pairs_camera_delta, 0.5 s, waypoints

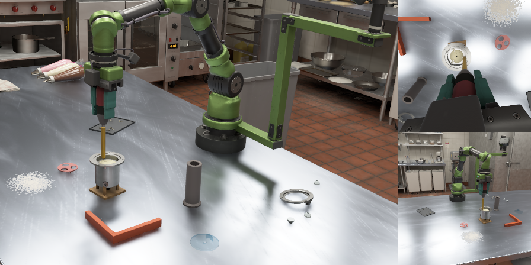R -244 -53 1315, -7 93 35, -77 -28 58, 36. Camera 657, 6 -93 -36

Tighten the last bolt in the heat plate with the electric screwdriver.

position x=-1 y=+7 z=+4 rotation rx=+0.2 ry=-0.1 rz=+0.1 grip=-10
